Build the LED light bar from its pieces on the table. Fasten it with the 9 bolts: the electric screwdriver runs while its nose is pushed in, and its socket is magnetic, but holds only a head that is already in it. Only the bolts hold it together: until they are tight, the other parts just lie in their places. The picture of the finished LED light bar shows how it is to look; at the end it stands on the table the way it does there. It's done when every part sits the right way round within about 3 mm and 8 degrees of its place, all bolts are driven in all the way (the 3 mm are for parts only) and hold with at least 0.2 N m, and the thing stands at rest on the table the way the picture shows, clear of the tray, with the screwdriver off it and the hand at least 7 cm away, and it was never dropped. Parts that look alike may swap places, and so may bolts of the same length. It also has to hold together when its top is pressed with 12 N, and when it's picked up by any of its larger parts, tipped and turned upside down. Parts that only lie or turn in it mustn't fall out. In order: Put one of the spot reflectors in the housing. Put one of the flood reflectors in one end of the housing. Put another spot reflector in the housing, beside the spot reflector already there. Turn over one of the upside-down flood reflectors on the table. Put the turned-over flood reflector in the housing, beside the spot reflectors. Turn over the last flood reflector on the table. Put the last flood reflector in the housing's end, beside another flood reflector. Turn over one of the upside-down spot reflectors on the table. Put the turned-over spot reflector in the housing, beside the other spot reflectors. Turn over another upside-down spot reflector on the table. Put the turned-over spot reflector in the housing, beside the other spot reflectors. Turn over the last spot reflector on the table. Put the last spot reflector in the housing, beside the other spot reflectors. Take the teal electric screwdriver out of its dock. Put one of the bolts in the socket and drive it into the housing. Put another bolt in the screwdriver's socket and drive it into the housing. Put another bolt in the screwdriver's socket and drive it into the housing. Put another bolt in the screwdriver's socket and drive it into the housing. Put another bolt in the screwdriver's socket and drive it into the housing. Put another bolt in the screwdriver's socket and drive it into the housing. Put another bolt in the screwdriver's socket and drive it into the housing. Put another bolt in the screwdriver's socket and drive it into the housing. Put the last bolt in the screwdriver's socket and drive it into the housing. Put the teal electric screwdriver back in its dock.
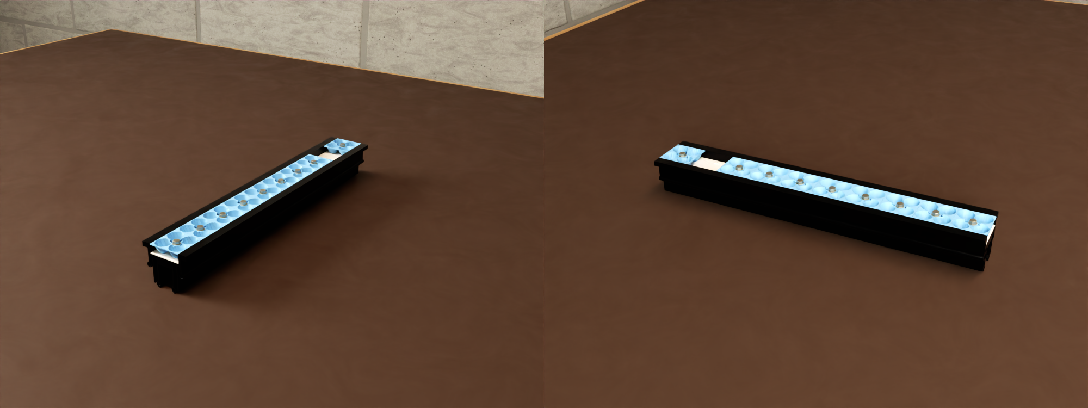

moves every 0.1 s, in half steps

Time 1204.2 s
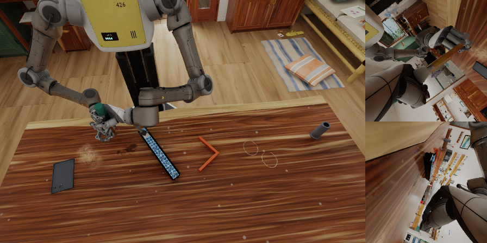C556 R401698354485531406599499483000t519545622i520557623m507548572r489545564e306666435 L406653345418503443557496418000t522436616i522459573m506460573r490463566e517670415

R518494509484492501500 L424510512500504500500
R513496507490494501500i500497499 L451522509
R508498506494496502500 L477528507
L495522504
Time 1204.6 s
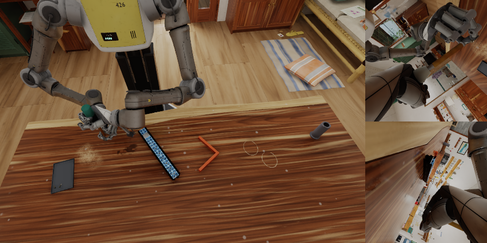C556 R404697355488522403599498488000t519545622i520556623m507548572r489545564e307668436 L394657347417503444555496417000t522436616i522459573m506460573r490463566e509672413

L501512504
R503496501
L501500504
hold
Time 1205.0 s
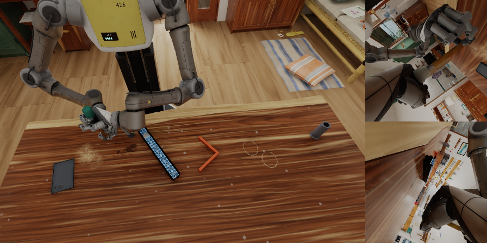C556 R404697355489522403599499488000t519545622i520556623m507548572r489545564e307667436 L394659347417503444555496417000t522436616i522459573m506460573r490463566e509672414

hold
L503498501
Lm500490492
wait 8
Lr499492494
hold
hold
hold
Lr499492493
hold
hold
hold
Lm501490491
hold
hold
hold
hold
Lm500490491
Lr500492493
hold
hold
Lm499490492
hold
hold
hold
Lr499492493
Li501494489
hold
hold
hold
hold
hold
hold
Lm500490491
hold
hold
